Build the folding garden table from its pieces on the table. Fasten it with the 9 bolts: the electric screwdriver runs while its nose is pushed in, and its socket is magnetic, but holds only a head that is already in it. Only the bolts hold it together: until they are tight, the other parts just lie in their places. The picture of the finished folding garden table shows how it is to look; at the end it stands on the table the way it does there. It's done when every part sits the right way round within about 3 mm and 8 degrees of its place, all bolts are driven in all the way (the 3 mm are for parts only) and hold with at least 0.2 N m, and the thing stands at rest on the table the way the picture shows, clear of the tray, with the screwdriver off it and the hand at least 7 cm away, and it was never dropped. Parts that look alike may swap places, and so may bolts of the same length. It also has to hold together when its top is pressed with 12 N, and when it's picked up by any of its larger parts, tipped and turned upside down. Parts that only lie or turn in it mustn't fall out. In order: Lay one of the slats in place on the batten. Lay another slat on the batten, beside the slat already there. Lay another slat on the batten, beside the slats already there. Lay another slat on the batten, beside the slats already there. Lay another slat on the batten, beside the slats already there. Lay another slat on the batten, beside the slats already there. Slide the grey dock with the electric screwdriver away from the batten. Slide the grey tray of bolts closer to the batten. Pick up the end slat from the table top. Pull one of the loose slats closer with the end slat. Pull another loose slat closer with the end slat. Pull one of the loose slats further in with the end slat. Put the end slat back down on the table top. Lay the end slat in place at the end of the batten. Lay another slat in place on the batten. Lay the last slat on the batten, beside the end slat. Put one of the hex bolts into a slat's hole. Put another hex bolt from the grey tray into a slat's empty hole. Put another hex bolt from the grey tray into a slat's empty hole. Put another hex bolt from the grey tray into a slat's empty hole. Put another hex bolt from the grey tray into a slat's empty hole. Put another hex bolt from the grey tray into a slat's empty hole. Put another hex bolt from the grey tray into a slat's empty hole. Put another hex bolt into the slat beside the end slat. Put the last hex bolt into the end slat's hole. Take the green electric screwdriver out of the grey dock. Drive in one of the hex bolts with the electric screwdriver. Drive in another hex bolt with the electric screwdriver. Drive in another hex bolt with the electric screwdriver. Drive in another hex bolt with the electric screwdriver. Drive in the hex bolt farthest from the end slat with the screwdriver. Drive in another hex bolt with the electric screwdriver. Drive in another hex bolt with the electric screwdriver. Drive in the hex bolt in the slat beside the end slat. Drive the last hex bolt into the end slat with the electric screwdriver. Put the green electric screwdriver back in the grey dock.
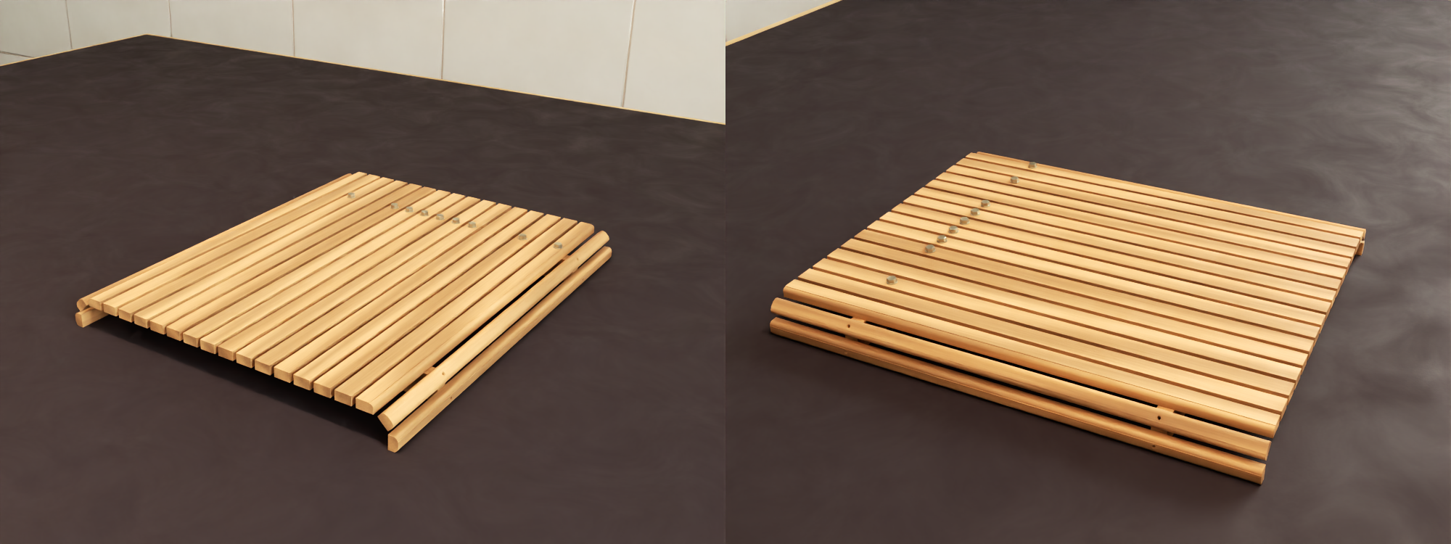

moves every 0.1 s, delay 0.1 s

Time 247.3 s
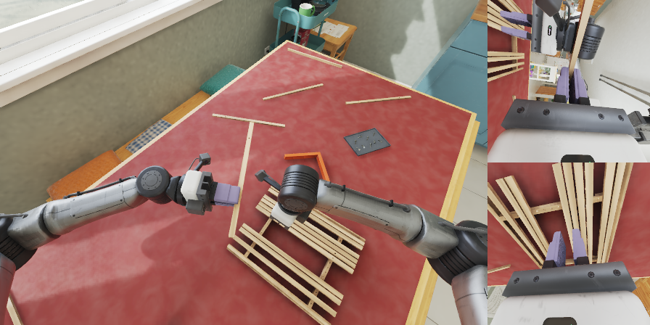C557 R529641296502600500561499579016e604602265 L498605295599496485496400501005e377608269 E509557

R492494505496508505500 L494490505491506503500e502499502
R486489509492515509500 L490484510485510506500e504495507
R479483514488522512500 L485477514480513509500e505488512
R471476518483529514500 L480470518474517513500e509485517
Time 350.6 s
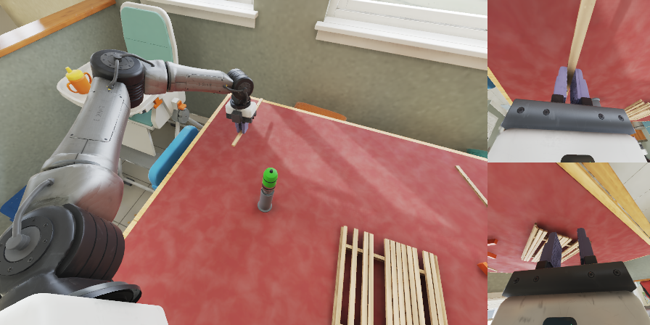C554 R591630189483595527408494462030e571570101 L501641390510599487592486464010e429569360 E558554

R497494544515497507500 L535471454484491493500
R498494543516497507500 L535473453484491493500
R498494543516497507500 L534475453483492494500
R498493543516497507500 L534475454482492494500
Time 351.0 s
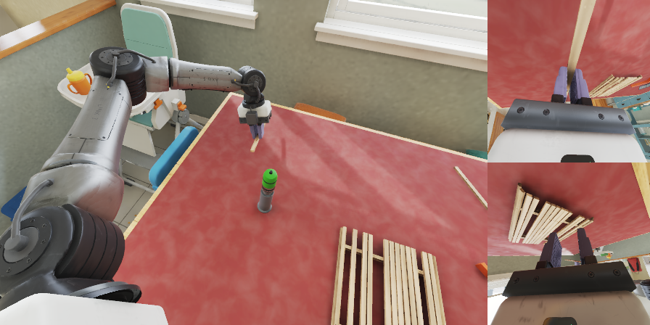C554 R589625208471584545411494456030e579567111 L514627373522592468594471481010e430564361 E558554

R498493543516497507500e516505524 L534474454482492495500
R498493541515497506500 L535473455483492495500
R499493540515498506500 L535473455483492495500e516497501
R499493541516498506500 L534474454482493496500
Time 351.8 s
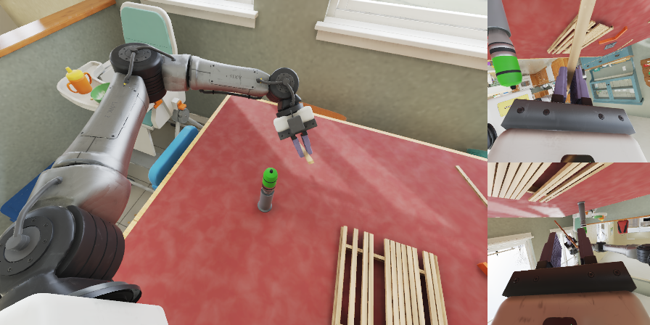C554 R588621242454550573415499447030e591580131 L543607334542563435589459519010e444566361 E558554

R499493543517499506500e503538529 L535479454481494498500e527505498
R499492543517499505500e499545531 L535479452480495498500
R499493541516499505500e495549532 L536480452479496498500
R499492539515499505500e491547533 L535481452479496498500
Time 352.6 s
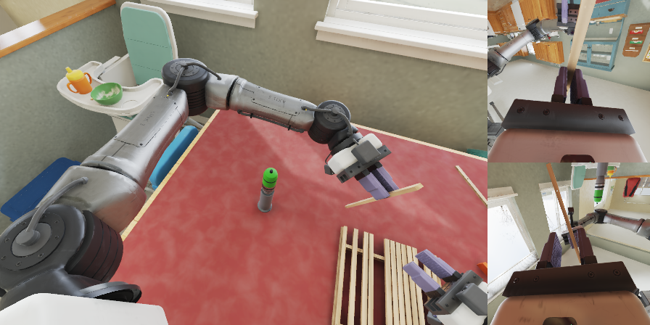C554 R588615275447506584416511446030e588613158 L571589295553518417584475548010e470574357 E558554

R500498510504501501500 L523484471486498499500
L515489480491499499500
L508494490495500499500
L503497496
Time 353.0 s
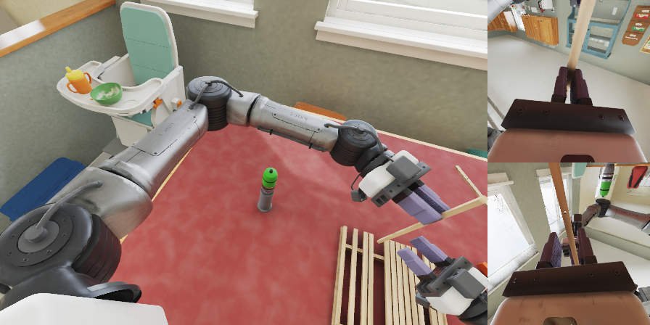C554 R588614280447499585416512447030e585619164 L581582282554501416583484554010e481581353 E558554

hold
hold
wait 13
E492500
E471500
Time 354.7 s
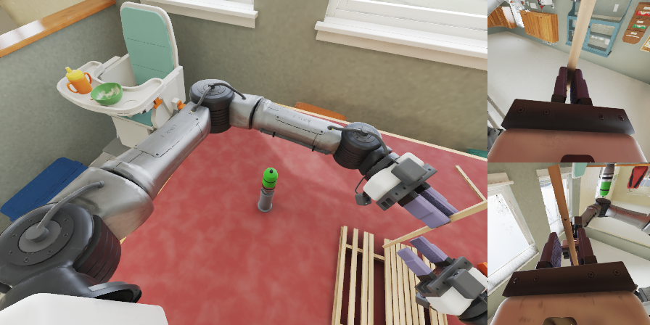C554 R588614280447499585416512448030e585618164 L581582281554499416583485554010e482582352 E558554

E439500
E405500
E377500
E360500
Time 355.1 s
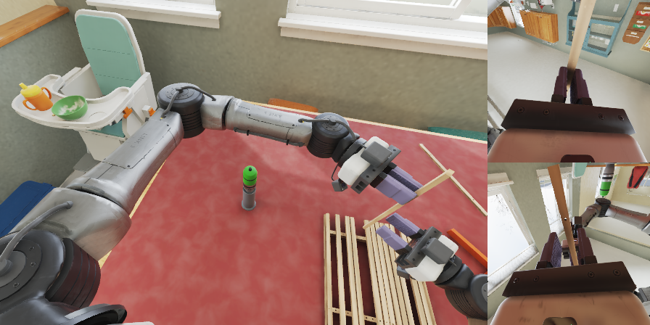C554 R580615291435499576424512436030e595619176 L574582291566499425574485565010e465582347 E547554

E356500
E366500
E388500
E421500
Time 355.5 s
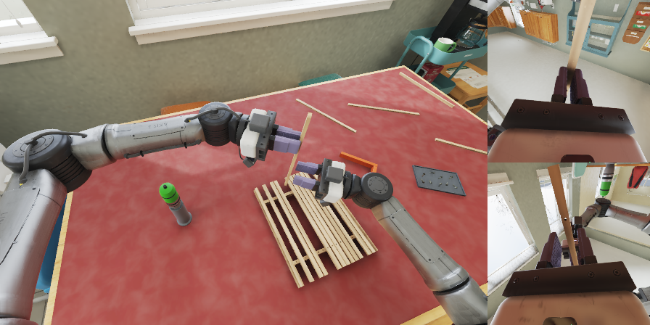C554 R534615325405499530470512405030e608619235 L529582322596499472528485595010e407583311 E513554

hold
hold
hold
hold
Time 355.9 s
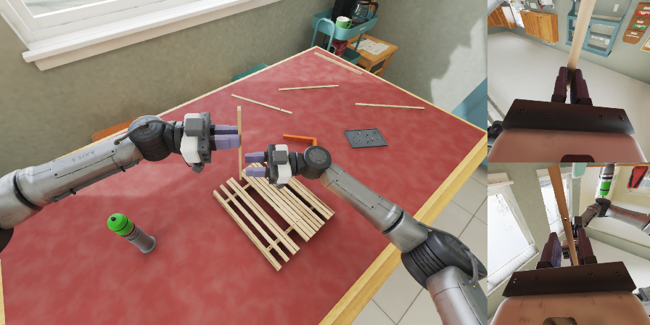C555 R503617328400499495504512401030e603621269 L499585323600499506494485599010e388585271 E498554

hold
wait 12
R500500500500500501492
R498500500
R495500500500500500500
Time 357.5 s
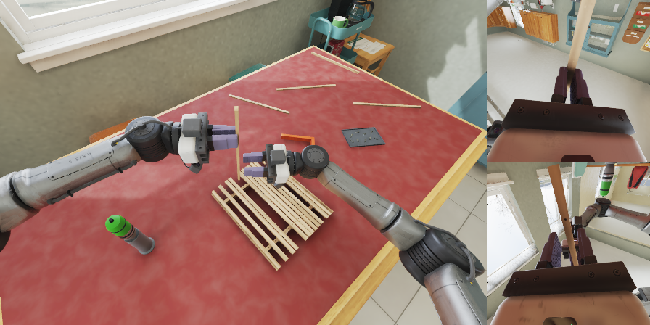C555 R502617328400498494505513401030e602622270 L498585323600499508492485599010e388585270 E498554

R493500499
R492500499
R493500499
R496500500
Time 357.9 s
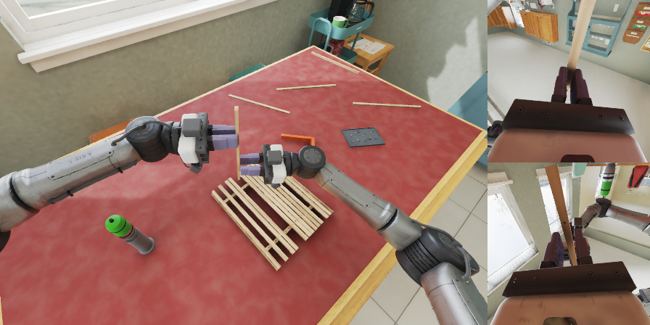C555 R499617328400498494506513401022e601622270 L498585323600499508492485599010e388585270 E498554

hold
hold
R499499500501500500478
hold
R500500500500500500500
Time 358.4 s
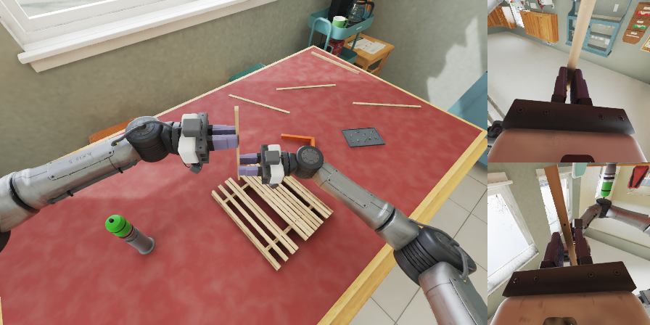C555 R498617328400499494505513401022e600622271 L498585323600499508492485599010e388585270 E498554

hold
hold
R500500500
hold
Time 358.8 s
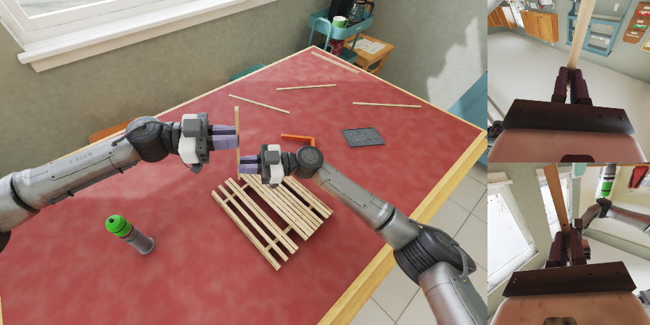C555 R498617328400498494505513401011e600622271 L498585323600499507492484598010e388585270 E498554

hold
hold
L499500500499500500500
hold
hold
L500500500
L500500500500500500514
L500500500500500500509
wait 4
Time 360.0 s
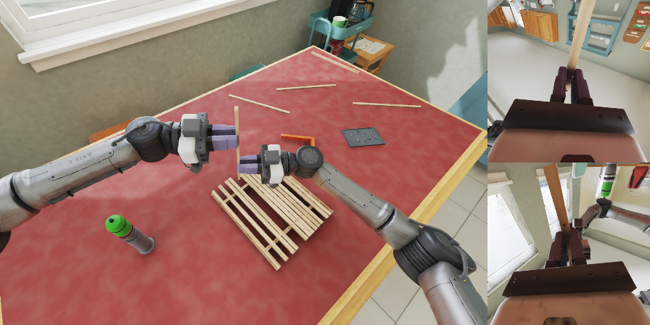C555 R498617328400499494505513401011e600622271 L498585323600499507492484598017e388585270 E498554

L498499500500500501531
L495498500
L492493499499499505500
L490486497499498512500
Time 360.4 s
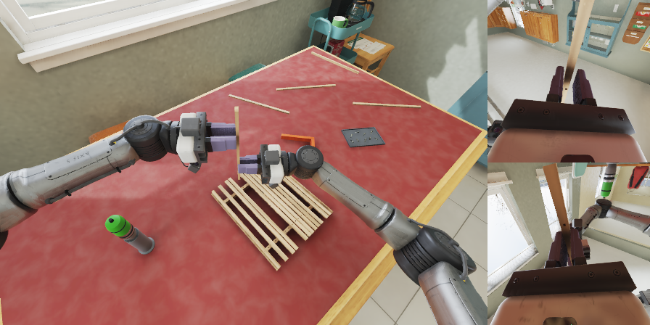C555 R498617328400499494505513401011e600622271 L497584323600500508493484599019e387584269 E498554

L490477496499497519500
L491471495499497523500
R500500500 L494472496499497522500e503431491
L496478497500497517500
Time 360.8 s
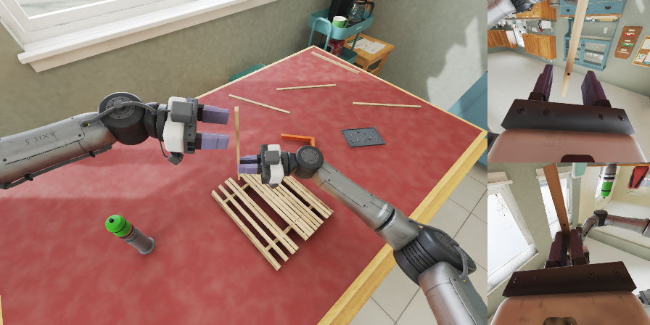C555 R498617328400498494505513401011e600622271 L493576321597523511493484599050e384561267 E498554

L498488498500498511500
L499495499
hold
hold
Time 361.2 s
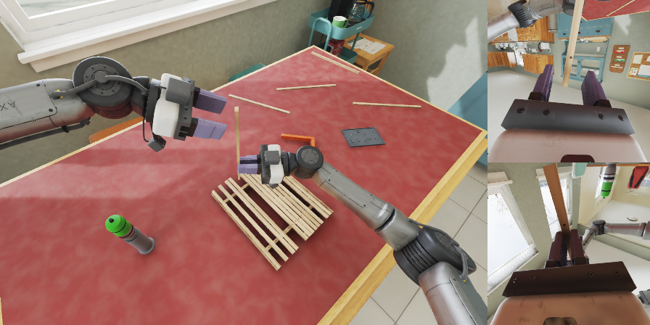C555 R498617328400499494505513401011e600622271 L492570320591539514492483598050e386546264 E498554

hold
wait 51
R502500501499500499500 L498500500
R506501504497500496500 L495499500
R514503508494501490500 L492499500
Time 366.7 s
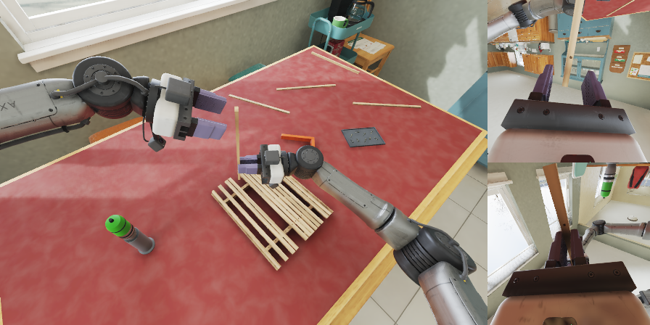C555 R498617328400499494505512401011e600622271 L492570320591539514493483598050e386547264 E498554

R525505514490502483500 L490499500
R536508518486503476500 L490500500
R543512519484505472500 L491500500
R546516515483507469500e521450508 L492500500
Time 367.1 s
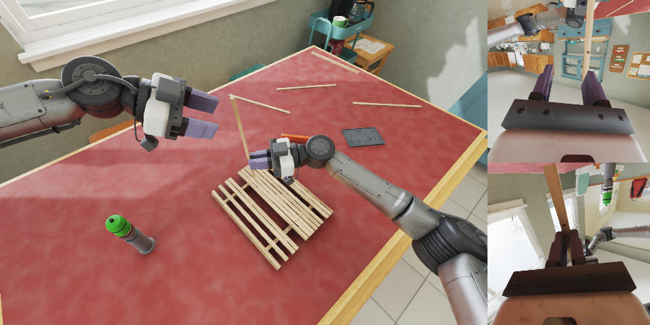C555 R507619333402521495504498400011e607610274 L488569320591539514492483598050e383547263 E498554

R546520508483509469500
R542524498483512468500
R534529484484514466500
R524531472486516466500e508462501
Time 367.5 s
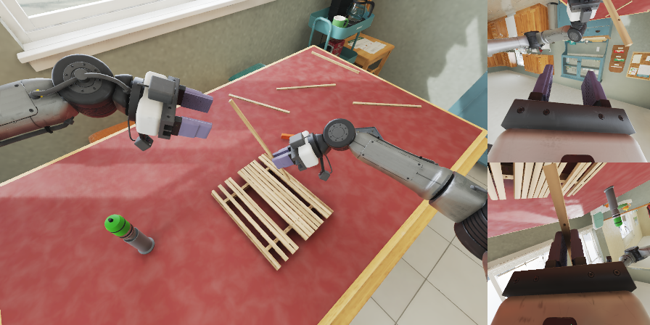C555 R526627337420560497484475404011e615591276 L486569320591539514493483598050e382548261 E498554

R513530464488517467500
R504528460490518468500
R497529459492518469500
R494529461494518472500
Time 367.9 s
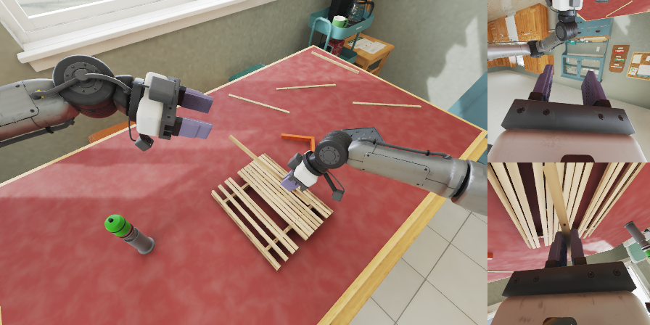C555 R533640324457590499449475417011e616578277 L486569320591539514493483598050e382548262 E498554

R494528464497517475500
R495524471499513480500
R496516481499509486500
R497509490499505492500
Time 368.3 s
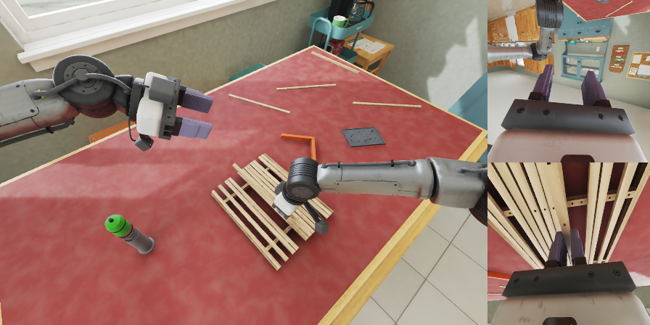C555 R531652308495600501425497434011e603575285 L486569320591539514493483598050e382548262 E498554

hold
hold
hold
hold
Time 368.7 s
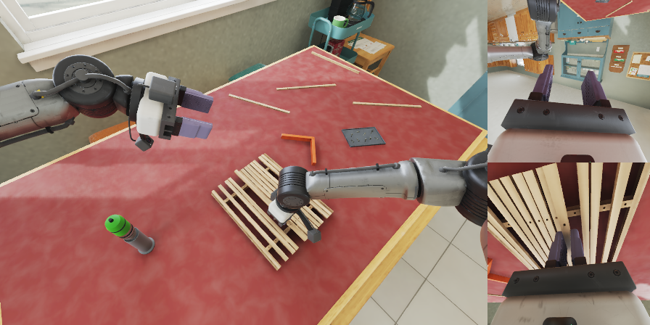C555 R530654306499600501423500436011e602575286 L486569320591539514493483598050e382548262 E498554

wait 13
R500501500
R500503500e498498501
R500505500
R499506500499500501500
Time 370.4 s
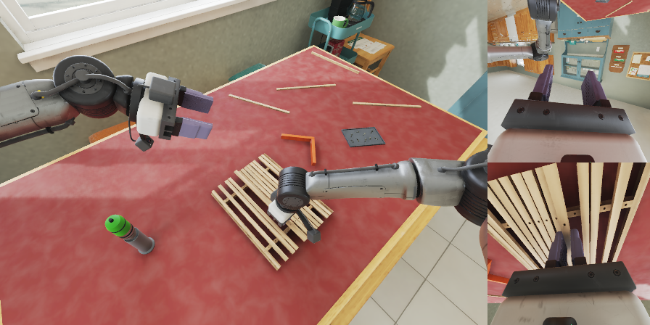C555 R530654307499600501423500436011e601575286 L486569320591539514493483598050e382548262 E498554

R500507500
R500506500
R500505500
R500503500
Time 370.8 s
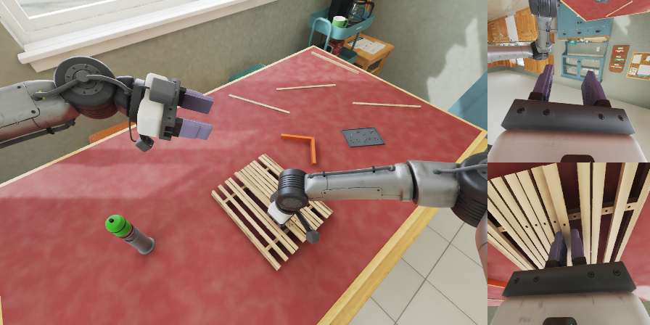C555 R530658306498600500423498436011e601577286 L486570320591539514493483598050e382548262 E498554

hold
hold
R500500500
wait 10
R500500500500500500514
R500500500500500500505
hold
hold
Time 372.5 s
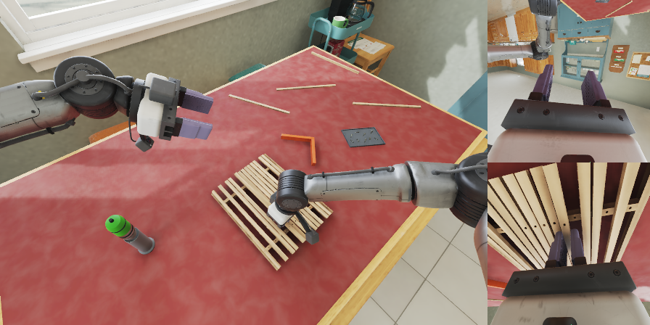C555 R530658306498600500423499436014e601577286 L486570320591539514493483598050e382548262 E498554

hold
hold
R500497500
R500492500
